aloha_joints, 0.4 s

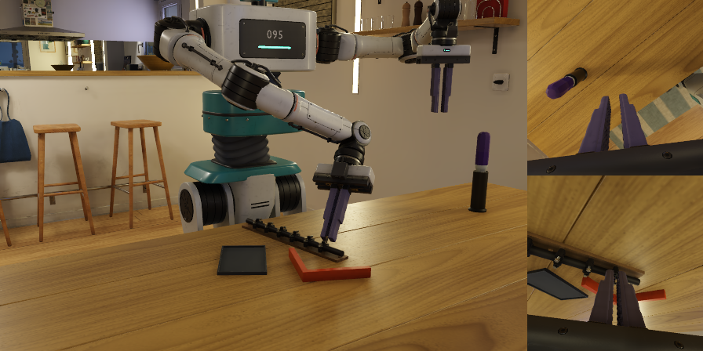R joints 70 -6 -110 73 -128 101 -32, 468 -63 37, 34 -55 -76, 87 50 3, 6. L joints 78 82 -61 116 -84 106 5, 359 400 286, 0 0 -100, -50 -87 0, 15. Torso joints 399. Base. Camera 1261 -707 379, -84 51 -20, 52 86 0
[1.358, 1.434, -1.062, 2.030, -1.464, 1.847, 0.079, 0.12, 1.226, -0.098, -1.926, 1.268, -2.233, 1.763, -0.557, 0.05, 0.399, 0.000, 0.000, 0.000]

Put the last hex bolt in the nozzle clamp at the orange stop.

[1.358, 1.434, -1.062, 2.030, -1.464, 1.847, 0.079, 0.12, 1.220, -0.100, -1.931, 1.260, -2.236, 1.755, -0.557, 0.00, 0.399, 0.000, 0.000, 0.000]
